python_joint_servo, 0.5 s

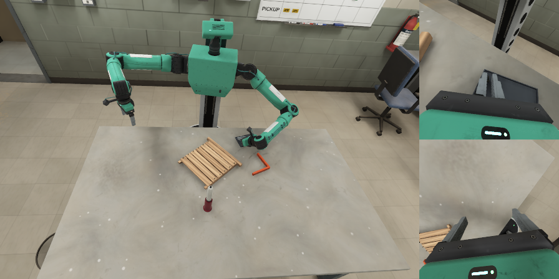R joints 110 68 -101 99 -81 96 -106, 558 -441 252, -1 0 -100, -69 -73 1, 106. L joints 35 57 -53 103 116 -98 79, 383 254 26, -65 -52 -56, -63 78 0, 11. Torso joints 565. Base. Camera 1475 58 1127, -69 -1 -73, -10 99 8
right.servo_j([1.927, 1.180, -1.771, 1.725, -1.417, 1.677, -1.845])
right.gripper.move(0.106)
left.servo_j([0.619, 0.994, -0.917, 1.804, 2.026, -1.708, 1.372])
left.gripper.move(0.011)
torso.move(0.565)
base.move(0.000, 0.000, 0.000)

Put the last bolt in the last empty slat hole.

right.servo_j([1.926, 1.179, -1.772, 1.724, -1.417, 1.677, -1.845])
left.servo_j([0.611, 0.986, -0.923, 1.790, 2.013, -1.703, 1.358])
